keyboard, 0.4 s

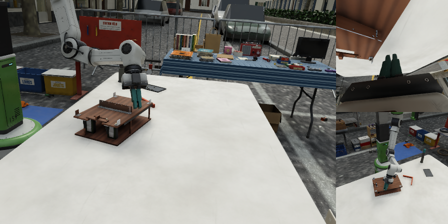R -94 373 1009, 20 83 -52, 95 -3 32, 6. Base. Camera 1266, 2 36 93, 100 -7 0

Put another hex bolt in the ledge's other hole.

> a56 f1 s21 i10 e26 l5 x6
